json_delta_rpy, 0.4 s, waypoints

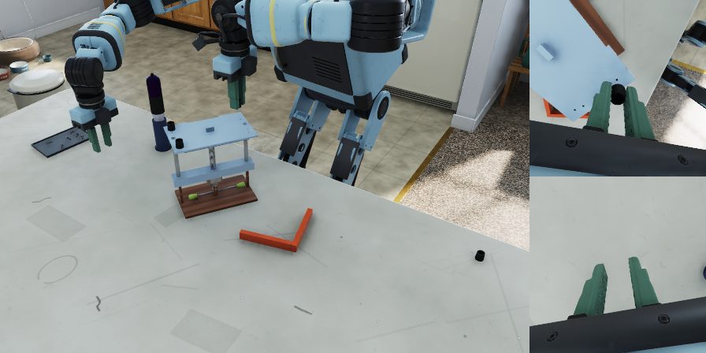R 601 -280 62, 0 0 -100, -100 -8 0, 27. L 420 57 229, 0 -1 -100, -98 -20 0, 16. Base. Camera 1160 797 762, -61 -54 -58, -66 75 -1

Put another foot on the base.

{"right": {"position": {"x": 0.0, "y": -0.2, "z": -0.5}}, "left": {"position": {"x": 0.5, "y": -0.6, "z": -2.2}, "rotation": {"roll": -0.1, "pitch": -0.1, "yaw": 0.0}, "grip": 0.00}, "base": {"forward": 0.0, "left": 0.1, "turn_left": 0.0}}
